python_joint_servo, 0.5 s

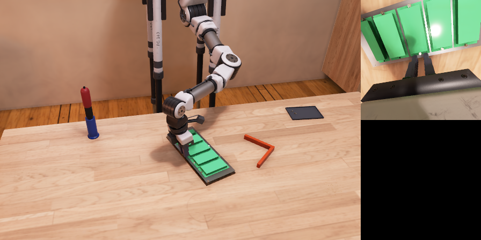R joints -17 72 83 72 -67 -101 -161, 805 -161 37, -6 19 -98, 95 30 0, 16. Torso joints 654. Base. Camera 1745 -377 894, -79 17 -59, 20 98 0
arm.servo_j([-0.301, 1.249, 1.453, 1.260, -1.166, -1.765, -2.811])
arm.gripper.move(0.016)
torso.move(0.654)
base.move(0.000, 0.000, 0.000)

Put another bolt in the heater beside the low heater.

arm.servo_j([-0.485, 1.299, 1.487, 1.462, -1.172, -1.750, -2.415])
arm.gripper.move(0.020)
torso.move(0.657)
